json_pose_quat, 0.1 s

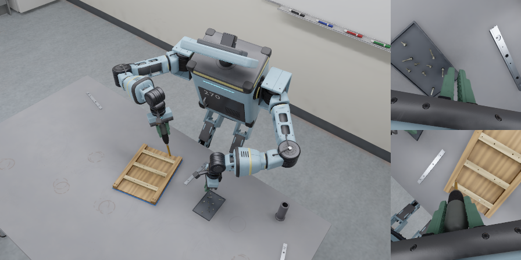R 455 -128 989, 0 24 -97, 75 -65 -16, 31. L 508 148 813, 0 -15 -99, -83 -55 8, 8. Base. Camera 1486 517 2212, -65 -30 -70, -48 87 7
{"right": {"position": [0.455, -0.128, 0.989], "rotation": [0.113, -0.906, -0.406, -0.049], "gripper": 0.031}, "left": {"position": [0.508, 0.148, 0.813], "rotation": [0.066, 0.880, -0.469, 0.038], "gripper": 0.008}, "base": [0.000, 0.000, 0.000]}

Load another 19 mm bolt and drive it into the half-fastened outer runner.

{"right": {"position": [0.449, -0.131, 0.984], "rotation": [0.075, -0.966, -0.248, -0.016], "gripper": 0.000}, "left": {"position": [0.513, 0.172, 0.808], "rotation": [0.014, 0.904, -0.428, 0.007], "gripper": 0.009}}
